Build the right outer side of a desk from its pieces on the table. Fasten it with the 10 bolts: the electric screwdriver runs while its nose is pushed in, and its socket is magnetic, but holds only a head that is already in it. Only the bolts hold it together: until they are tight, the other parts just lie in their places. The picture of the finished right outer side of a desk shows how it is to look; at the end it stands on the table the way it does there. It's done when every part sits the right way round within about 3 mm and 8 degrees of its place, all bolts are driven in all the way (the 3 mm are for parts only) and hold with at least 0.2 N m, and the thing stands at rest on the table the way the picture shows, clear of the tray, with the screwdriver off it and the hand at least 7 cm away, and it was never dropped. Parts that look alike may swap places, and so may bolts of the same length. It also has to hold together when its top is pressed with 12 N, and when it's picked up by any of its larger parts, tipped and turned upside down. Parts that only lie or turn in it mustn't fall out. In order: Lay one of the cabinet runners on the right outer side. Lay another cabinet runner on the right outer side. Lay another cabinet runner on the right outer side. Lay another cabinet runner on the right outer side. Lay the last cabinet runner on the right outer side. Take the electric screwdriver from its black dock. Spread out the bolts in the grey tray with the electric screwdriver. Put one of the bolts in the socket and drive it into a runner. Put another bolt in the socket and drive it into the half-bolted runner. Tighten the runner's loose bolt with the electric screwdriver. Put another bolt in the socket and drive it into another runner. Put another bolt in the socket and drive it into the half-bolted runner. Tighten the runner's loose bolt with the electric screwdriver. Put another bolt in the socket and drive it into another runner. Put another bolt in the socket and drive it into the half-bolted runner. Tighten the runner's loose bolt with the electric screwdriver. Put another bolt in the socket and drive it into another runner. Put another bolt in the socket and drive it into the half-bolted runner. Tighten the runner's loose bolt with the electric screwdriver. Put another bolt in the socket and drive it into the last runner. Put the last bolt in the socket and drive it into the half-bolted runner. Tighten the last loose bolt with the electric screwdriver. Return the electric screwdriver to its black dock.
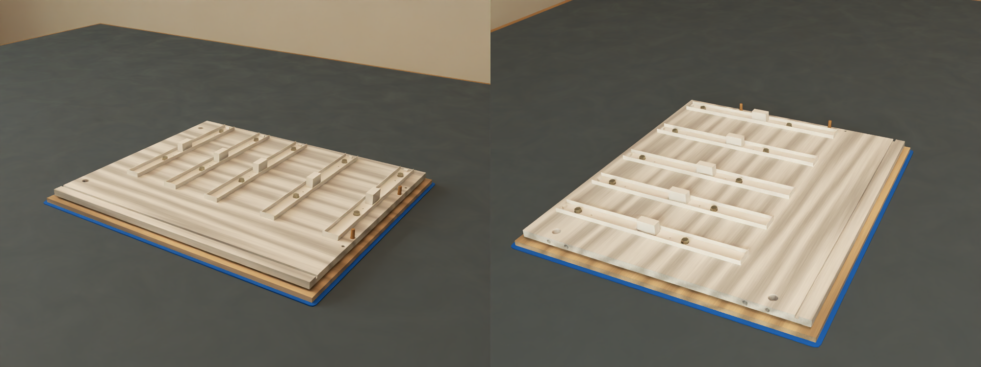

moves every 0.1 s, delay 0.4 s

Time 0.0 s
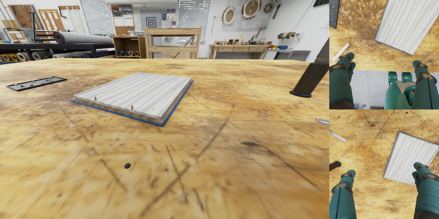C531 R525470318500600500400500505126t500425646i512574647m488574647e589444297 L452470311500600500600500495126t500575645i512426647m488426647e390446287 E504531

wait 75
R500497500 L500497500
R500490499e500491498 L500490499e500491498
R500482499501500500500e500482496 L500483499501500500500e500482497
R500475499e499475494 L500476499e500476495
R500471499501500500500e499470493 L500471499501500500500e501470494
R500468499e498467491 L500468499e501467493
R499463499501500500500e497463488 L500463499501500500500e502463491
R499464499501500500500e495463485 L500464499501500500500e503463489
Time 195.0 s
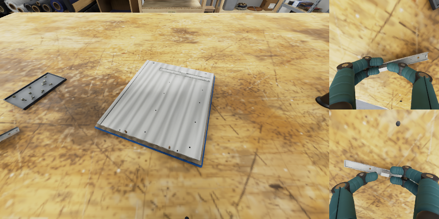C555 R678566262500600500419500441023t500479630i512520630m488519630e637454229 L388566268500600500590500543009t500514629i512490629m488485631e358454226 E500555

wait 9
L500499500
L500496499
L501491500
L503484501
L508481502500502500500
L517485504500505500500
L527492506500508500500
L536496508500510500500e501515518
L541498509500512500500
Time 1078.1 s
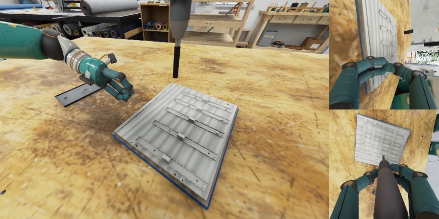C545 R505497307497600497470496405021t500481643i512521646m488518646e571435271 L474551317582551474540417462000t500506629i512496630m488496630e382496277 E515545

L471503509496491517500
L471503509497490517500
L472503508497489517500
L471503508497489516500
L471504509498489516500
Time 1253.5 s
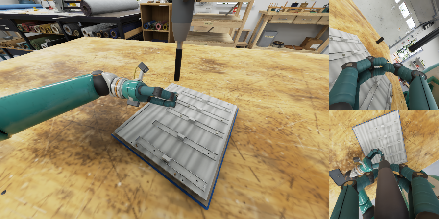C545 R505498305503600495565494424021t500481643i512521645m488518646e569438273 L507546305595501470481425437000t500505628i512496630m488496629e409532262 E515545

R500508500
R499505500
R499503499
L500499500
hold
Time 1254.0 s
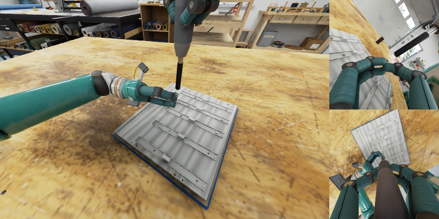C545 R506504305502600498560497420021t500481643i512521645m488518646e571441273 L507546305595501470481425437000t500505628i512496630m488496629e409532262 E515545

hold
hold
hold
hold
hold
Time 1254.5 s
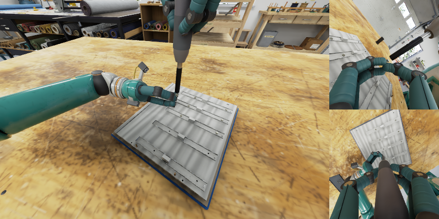C545 R506506305502600498560497420021t500481643i512521645m488518646e571442273 L507546305595501470481425437000t500505628i512496630m488496629e409532262 E515545

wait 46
Rt500523489
hold
hold
hold
hold
R500500500
R500501500
R500501500
R500501500
R500501500
R500501499
R500501500
hold
R500500500
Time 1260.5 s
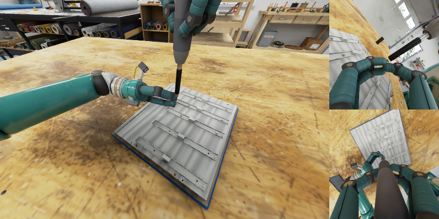C545 R506507305502600498560497420021t500481643i512521645m488518646e571442273 L507546305595501470481425437000t500505628i512496630m488496629e409532262 E515545

hold
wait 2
R501499500
R501499501
R500500501
hold
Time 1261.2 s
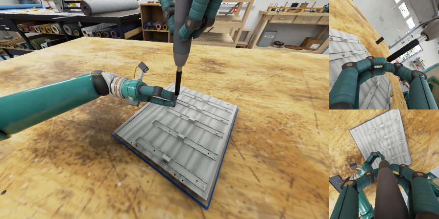C545 R506508305502600498560497420021t500481643i512521645m488518646e571443273 L507546305595501470481425437000t500505628i512496630m488496629e409532262 E515545

R499500500
R499500499 Lm500501500
hold
hold
hold
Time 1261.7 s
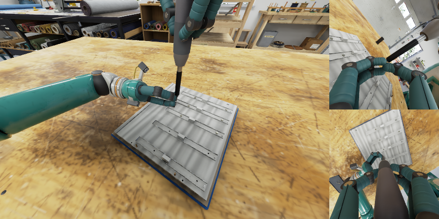C545 R506508305502600498560497420021t500481643i512521645m488518646e571443273 L507546305595501470481425437000t500505628i512496630m488496629e409532262 E515545

R501500500
hold
Rm500486495
hold
hold
R500498500
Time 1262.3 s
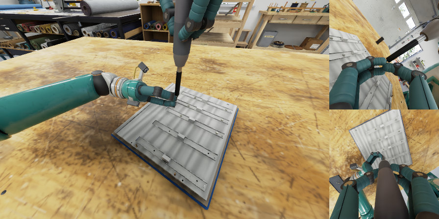C545 R506508305502600498560497420021t500481643i512521645m488518646e571443273 L507546305595501470481425437000t500505628i512496630m488496630e409532262 E515545

R500496499
R499493499
R499491500e499492498
R500492500m500485494
R500495500 L500501499t500498499m500502499
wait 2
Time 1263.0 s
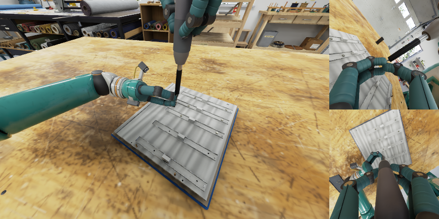C545 R506507305502600498560497420021t500482643i512521646m488518646e571442273 L507545305595501470481425437000t500505628i512497629m488496630e409532262 E515545

Li500501500
hold
hold
hold
hold
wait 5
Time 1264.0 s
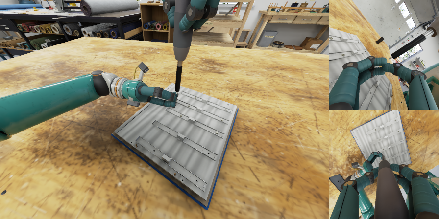C545 R506505305502600498560497420021t500482643i512521646m488518646e571441273 L507546305595501470481425437000t500504628i512497629m488496630e409532262 E515545

hold
hold
hold
hold
hold
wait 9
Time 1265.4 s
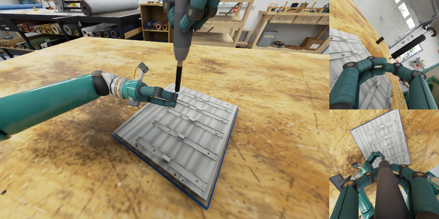C545 R506505305502600498560497420021t500482643i512521646m488518646e571441273 L507546305595501470481425437000t500504628i512497629m488496630e409532262 E515545

hold
hold
hold
hold
hold
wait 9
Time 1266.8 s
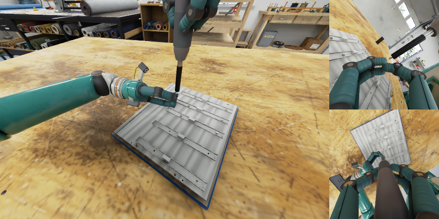C545 R506505305502600498560497420021t500482643i512521646m488518646e571441273 L507546305595501470481425437000t500504628i512497629m488496630e409532262 E515545

hold
R500497500 L498500501
R500495500 L495500503t500499500
R502495497 L489500505499500503500
R505498492 L482501507497500507500
R513505483499500500500 L471503510495499514500t500498499
R520513475 L462506514492498520500t500499500e466473513
R522519469 L457506517490497525500t500498499
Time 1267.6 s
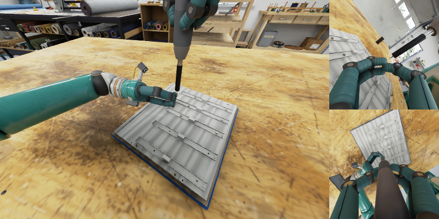C545 R506505305502600498560497420021t500482643i512521646m488518646e571440273 L507546305595501470481425437000t500504628i512497629m488496630e409532262 E515545

R521521465498500500500 L454505519489495527500
R521522465 L453503519490493527500
R522522467 L453502519491492527500
R519521474499500500500 L455504519491491527500t500500499i500499500m500501500
R513519482 L456506518492489527500t500503500i500497500m500498500
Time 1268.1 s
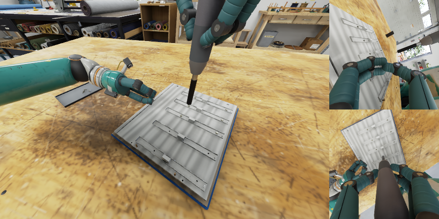C545 R513509295502600498560497420021t500482643i512521646m488518646e581441270 L490548311592525471506416446000t500504628i512497629m488496630e395521267 E515545

R508517491 L457506517493488527500t500507501i500493501m500495501
R504514497 L458504517494487526500m500495500
R501512499499500500500 L458505517495486525500m500496501
R500509500 L458507516497485525500t500502500i500497500m500497500
R500505500 L457508516498484525500t500501500
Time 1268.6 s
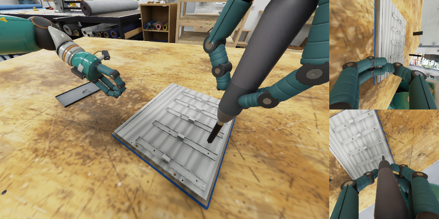C545 R523521280502600496560495420021t500482643i512521646m488518646e593446265 L465552321574563477555424466000t500505628i512496630m488495630e382501273 E515545

R500502500 L457508517499483525500t500501500
L457508518501482524500
R500500500 L458507518503482524500
L460507516503483521500
L465507513504485518500
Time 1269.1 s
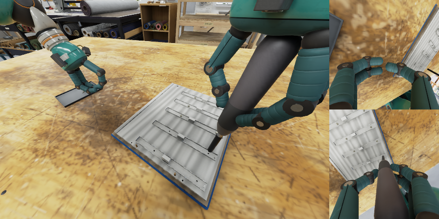C545 R525527279502600495560494420021t500482643i512521646m488518646e594450265 L441556330543590487590456492005t500512629i512490630m488489630e377487276 E515545

L476509509503489513500
L488511504502495507500
L495512501501498503500
L497511500
L499507500
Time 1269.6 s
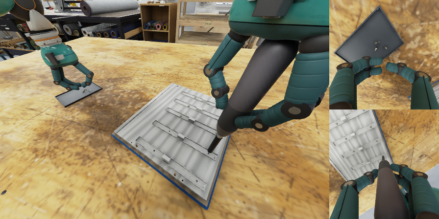C545 R525528279502600495560495420021t500482643i512521646m488518646e594451265 L419560339507600498597494521006t500512629i512489630m488489630e378482278 E515545

L500504500
hold
hold
hold
hold
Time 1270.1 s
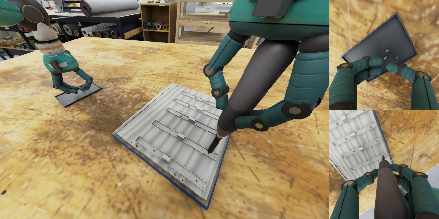C545 R525528279502600495560495420021t500482643i512521646m488518646e594450265 L415565340500600500596500527006t500512629i512489630m488489630e379484279 E515545

hold
hold
hold
hold
hold
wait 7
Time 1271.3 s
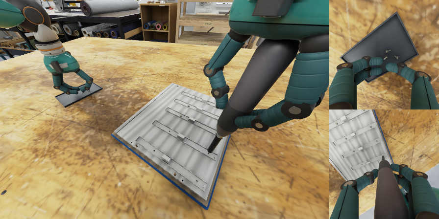C545 R525528279502600495560495420021t500482643i512521646m488518646e594450265 L415566340500600500596500526006t500512629i512489630m488489630e379484279 E515545

hold
hold
hold
hold
hold
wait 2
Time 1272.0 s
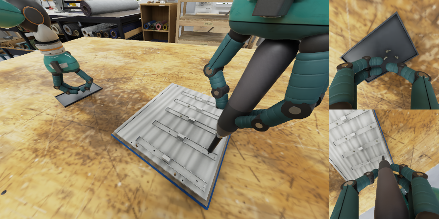C545 R525528279502600495560495420021t500482643i512521646m488518646e594450265 L415566340500600500596500526006t500512629i512489630m488489630e379484279 E515545

hold
hold
hold
hold
hold
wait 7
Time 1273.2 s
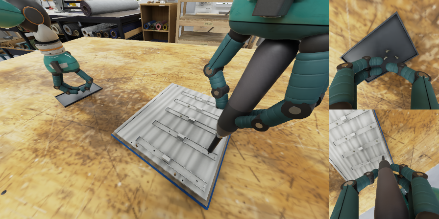C545 R525528279502600495560495420021t500482643i512521646m488518646e594450265 L415566340500600500596500526006t500512629i512489630m488489630e379484279 E515545

hold
hold
hold
hold
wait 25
R500500499
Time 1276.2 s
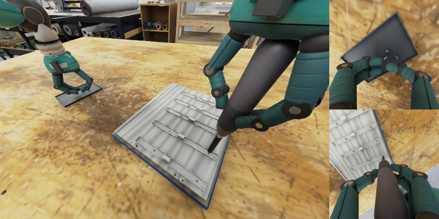C545 R525528279502600495560495420021t500482643i512521646m488518646e594450265 L415566340500600500596500526006t500512629i512489630m488489630e379484279 E515545

R500501499
R500502499
R500502499
hold
R500500500
R500500500
hold
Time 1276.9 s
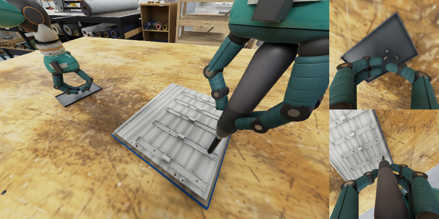C545 R525529279502600495560495420021t500482643i512521646m488518646e594451265 L415566340500600500596500526006t500512629i512489630m488489630e379484279 E515545

hold
hold
R500500500
hold
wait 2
R501500501
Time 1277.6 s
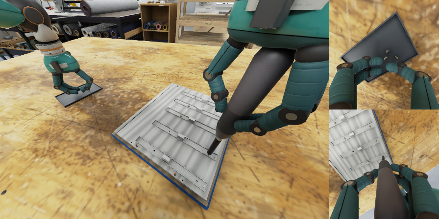C545 R525529279502600495560495420021t500482643i512521646m488518646e594451265 L415566340500600500596500526006t500512629i512489630m488489630e379484279 E515545

hold
R500500500
hold
hold
hold
